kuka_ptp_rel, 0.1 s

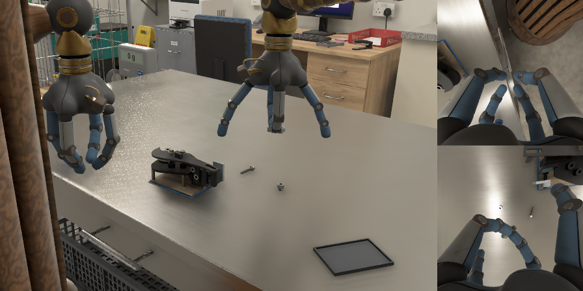R joints 65 64 -109 99 63 -80 32, 588 -352 127, -7 -1 -100, 99 15 -7, 0, tips 0 -8 162, 116 0 177, 0 8 162, -116 0 177. L joints 52 34 -114 117 31 -101 71, 404 15 108, 0 0 -100, -100 3 0, 29, tips 0 24 179, 24 0 179, 0 -24 179, -23 1 179. Torso joints 514. Base. Camera -404 -375 488, 92 14 -37, 15 -99 1

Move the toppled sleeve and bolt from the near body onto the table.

R: PTP_REL {A1 1.17, A2 -0.57, A3 0.24, A4 0.49, A5 -0.57, A6 -0.55, A7 3.37}
L: GRIP(28.3)
